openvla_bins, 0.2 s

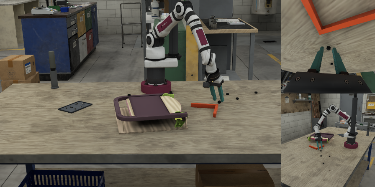R 386 26 1931, 30 76 58, -77 -16 61, 30. Camera 635, -3 -96 -29

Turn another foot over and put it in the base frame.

128 130 129 128 128 128 96
